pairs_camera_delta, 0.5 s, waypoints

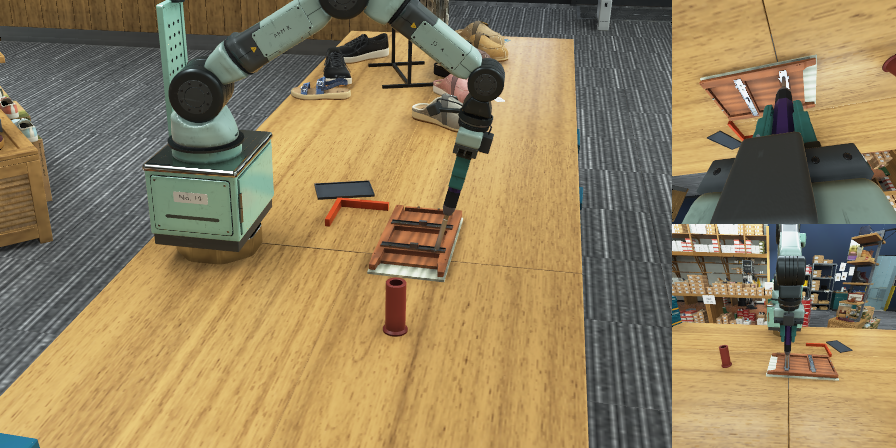R 255 -93 1841, -19 86 47, -25 42 -87, 27. Camera 901, -1 -90 -43

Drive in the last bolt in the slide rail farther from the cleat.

position x=-39 y=-8 z=+7 rotation rx=-3.2 ry=+5.4 rz=-11.5 grip=-27
